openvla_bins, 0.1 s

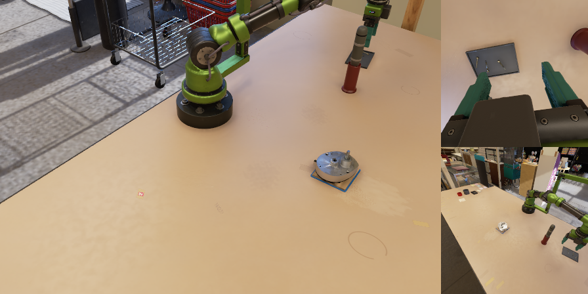R 489 -363 1503, 0 75 66, -46 59 -67, 80. Camera 841, 0 -75 -66

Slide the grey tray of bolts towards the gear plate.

126 133 134 128 128 128 107
